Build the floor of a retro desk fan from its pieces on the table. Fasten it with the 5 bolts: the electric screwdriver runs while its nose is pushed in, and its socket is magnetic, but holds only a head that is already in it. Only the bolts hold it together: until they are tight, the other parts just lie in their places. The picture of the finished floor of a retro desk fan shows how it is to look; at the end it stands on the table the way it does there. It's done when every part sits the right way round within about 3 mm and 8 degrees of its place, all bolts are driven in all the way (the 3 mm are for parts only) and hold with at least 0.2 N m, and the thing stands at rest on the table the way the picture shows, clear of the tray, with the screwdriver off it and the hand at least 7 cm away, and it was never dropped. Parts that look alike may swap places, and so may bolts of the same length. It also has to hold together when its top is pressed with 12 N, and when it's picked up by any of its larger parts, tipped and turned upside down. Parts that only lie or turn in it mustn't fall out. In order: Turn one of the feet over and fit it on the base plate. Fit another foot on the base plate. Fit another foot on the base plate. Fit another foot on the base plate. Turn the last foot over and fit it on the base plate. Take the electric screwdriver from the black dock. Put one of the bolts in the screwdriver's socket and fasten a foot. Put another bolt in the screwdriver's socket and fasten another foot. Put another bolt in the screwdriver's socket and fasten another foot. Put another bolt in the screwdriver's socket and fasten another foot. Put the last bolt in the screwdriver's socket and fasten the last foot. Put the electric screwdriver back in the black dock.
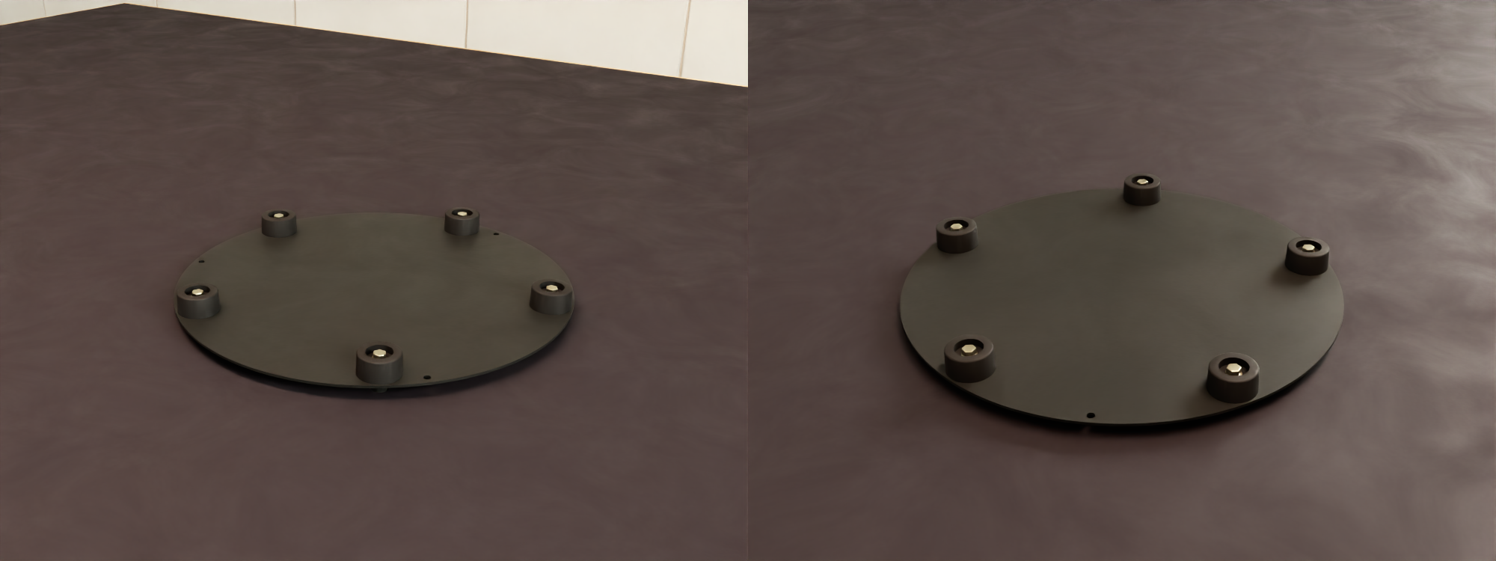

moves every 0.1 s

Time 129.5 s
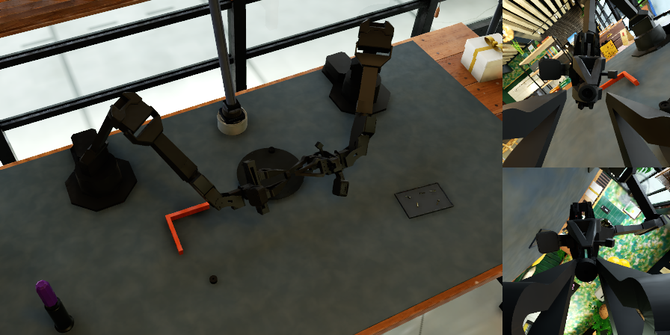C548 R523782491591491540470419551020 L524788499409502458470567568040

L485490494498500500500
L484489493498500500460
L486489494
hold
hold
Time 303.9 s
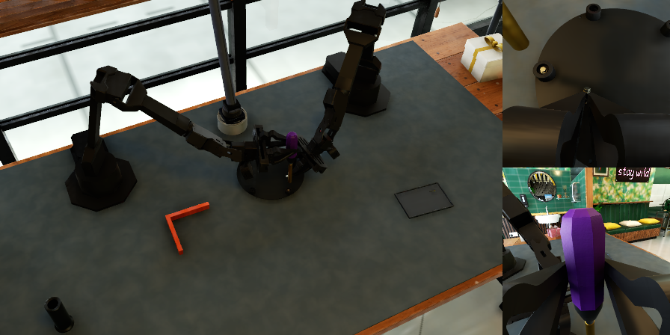C548 R528770505600504506506508400030 L525821524446580472458504591002

R500455495500499492500 L499497503500501500500
R501443492500498492500 L501490502
R502431488501497492500 L504481499499500501500
R502421484500497494500 L506466493498502505500
R501414483499497495500 L508451485498504509500
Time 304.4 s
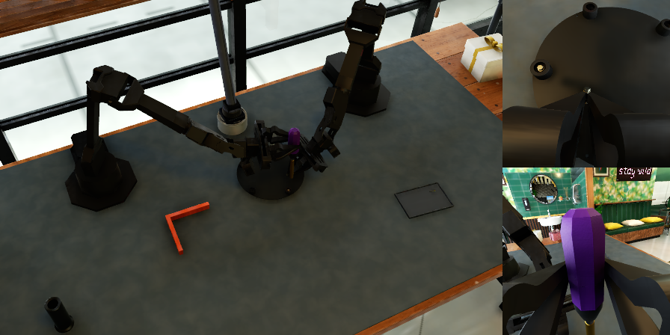C548 R529761503599505510510512401030 L525820525446580474459502591002

R500412483497499495500 L509446476501509516500
R499413483495501495500 L507445469504514522500
R498421485495503495500 L505445464504520529500
R498433488495504495500 L504448461502524534500
R499458494496503496500 L503449459497527537500
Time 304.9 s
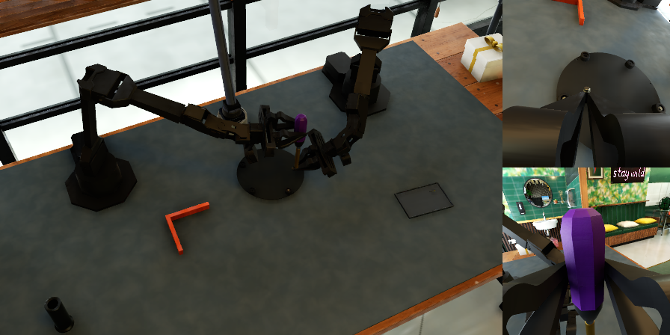C548 R531743497599508509508513401030 L528804516422563494481486597002

R502482500497502497500 L503450460492528538500
R502492505498501497500 L503457466488527536500
R503495508 L504463472486524532500
R503496509 L504471480487519525500
R501495508 L504477486488514518500
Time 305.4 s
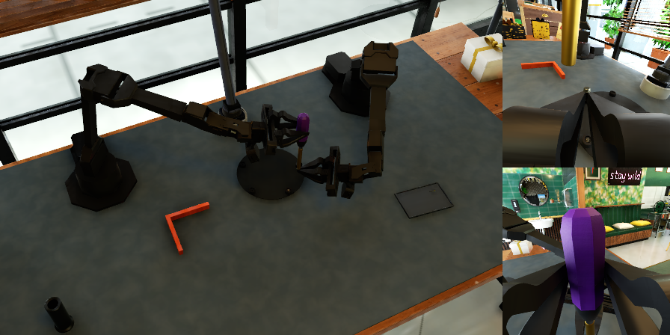C548 R532743496599508507506510401030 L528792505405526519518495598002

L503482491491508511500
R499490504
hold
hold
hold
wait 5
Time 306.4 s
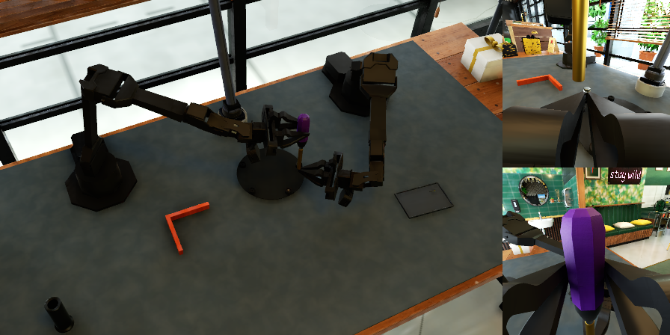C548 R533744497599508507506510401030 L529790503405517527528503596002

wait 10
R499488505
R500489506
R500490507 L502489496
R500490507
R500490507
R499491506
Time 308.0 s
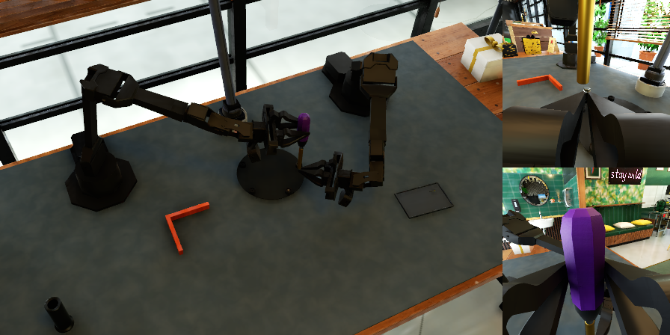C548 R533744498599508507506510401030 L529790503405517527528503596002

R499491506
R499491506
R500491505
R500492505
R499492504
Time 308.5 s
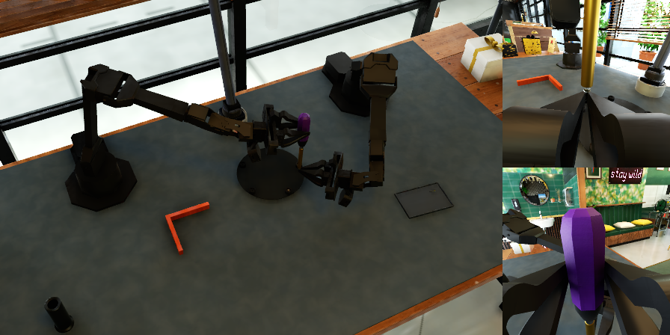C548 R534745499599508507506510401030 L529790503405517527528504596002

R499492504
R499492504
R499492504
R499493504
R499494503
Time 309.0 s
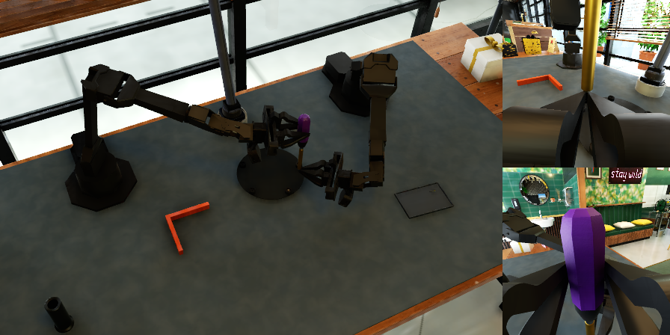C548 R534746499599508507506510401030 L529790503405517527528503596002

R499495503
R498495503
hold
R499494502
hold
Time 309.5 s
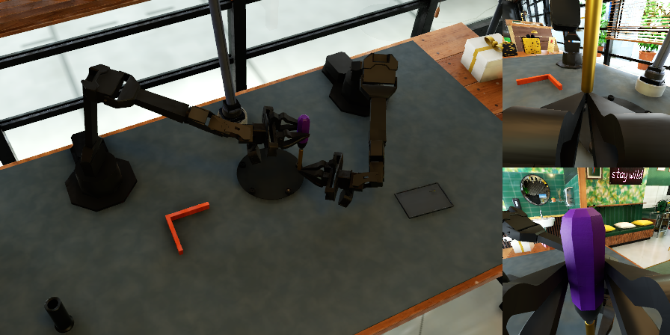C548 R534747499600507507506509401030 L529790503405517527528503596002

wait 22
R499493502
hold
hold
hold
hold
hold
hold
L502486496497499502514
R499491503500500498500
R499489503 L502487496
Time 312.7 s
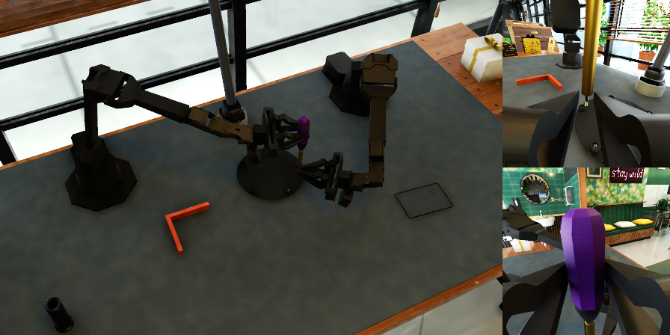C548 R534748499599508507506510401030 L529790503405517527528503596016

R499486503 L503488496497500501500
R499485504499499497500 L506489496
R499484504 L512489494497500500500
L521488493494499499500
R499483504500499496500 L533484493488499498500
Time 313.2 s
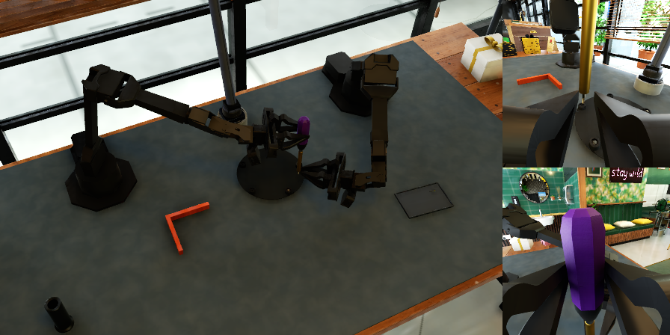C548 R534748499599508507506509401030 L531790503406518528529504596016

L543482494479499497500
L551481495469499494500
R497480505500499495500 L555481497461501491500
R494472507499498494500 L556485499456503488500
R489468510499497493500 L556488501454506486503
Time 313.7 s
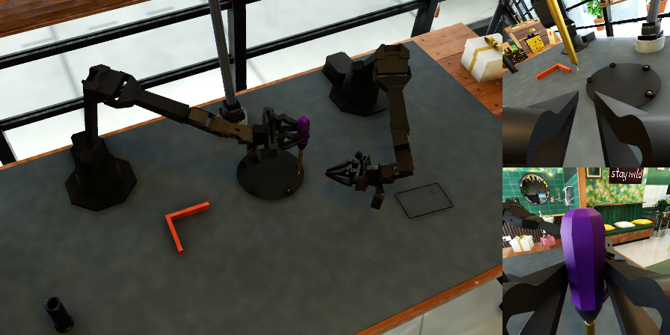C548 R534748499600508506506509401030 L548790501408534520532536588016

R484470514 L555489502454509484500
R478473519499496493500 L554490503454511482496
R472478524499494493500 L553491503455514481500
R467484529500493494500 L552492504457517480500
R463488531500493494500 L552493504459520478500
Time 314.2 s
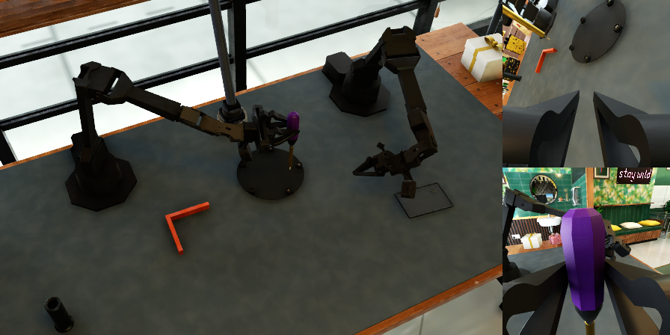C548 R526749505599506512511509401030 L571793502422563505559570540015

R461490531500493494500 L552493504461522477500
R461492531500494494500 L552494504463525477500
R461493530501494494500 L552496505466527476500
R462496529501494494500 L552498506468529476500
R463498529501494494500 L552500506471531475500
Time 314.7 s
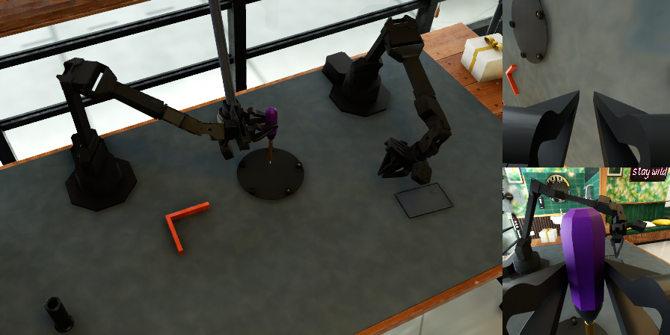C548 R514754514598506518518508402030 L588796503442581497581557487015

R465501528500495494500 L551501506474534475500
R466502528500495494500 L551503506477536475500
R466503528501495495500 L551504507480537475500
R468504526501495495500 L551507508483538476500
R471505524 L551512508487540477500
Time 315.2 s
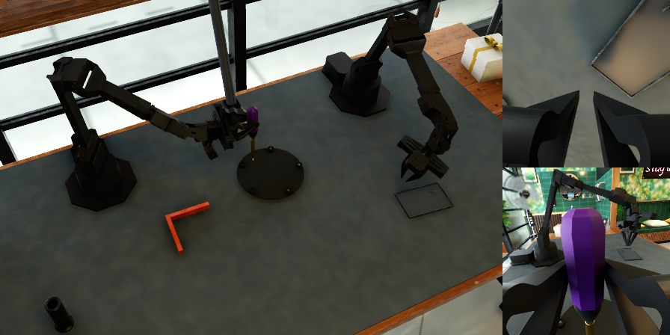C548 R501764525597505525525508403030 L609804506470595495568517429015

R476508520500497496500 L551516509491541478500
R483513516501498497500 L551517509494542479500
R489514511501498498500 L549520509497540480500
R494512507501499498500 L545522509499537482500
R497510505 L539522507500531486500
